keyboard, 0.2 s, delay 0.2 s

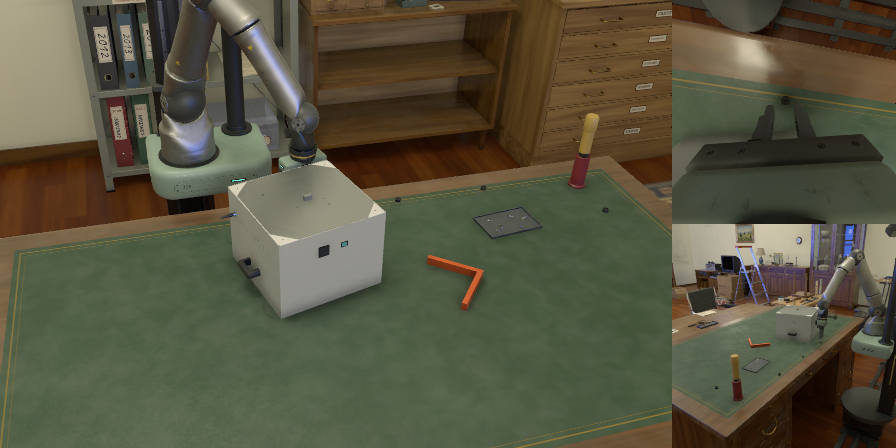R -62 1013 1571, 0 100 0, 87 0 50, 28. Base. Camera 1065, 1 57 82, 100 -2 0

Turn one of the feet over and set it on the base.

> f15 w1
